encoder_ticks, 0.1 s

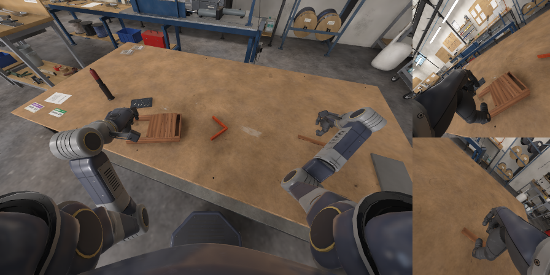R joints 36 42 13 71 10 -76 -27, 533 -550 131, 6 0 -100, 94 -34 6, 21, tips 17 22 106, 17 72 107, 6 44 74, -10 40 66, -21 39 60. L joints 29 16 -8 132 19 -92 -9, 449 269 255, 35 0 -94, -94 0 -35, 27, tips 16 -18 106, 16 -76 107, 6 -44 74, -10 -40 66, -21 -39 60. Torso joints 579. Base. Head 0 55. Camera 105 -1 669, 57 0 -82, 0 -100 0
2455,2524,2200,2854,2163,1182,1736,21,17,22,106,17,72,107,6,44,74,-10,40,66,-21,39,60,2380,2229,1956,3555,2267,1001,1943,27,16,-18,106,16,-76,107,6,-44,74,-10,-40,66,-21,-39,60,579,0,0,2048,2047,2673

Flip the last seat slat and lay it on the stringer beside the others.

2486,2593,2199,2696,2132,1259,1733,21,17,22,106,17,72,107,6,44,74,-10,41,66,-21,39,59,2380,2230,1956,3555,2267,1000,1943,27,16,-18,107,16,-76,107,6,-44,74,-10,-40,66,-21,-39,60,579,0,0,2048,2047,2673
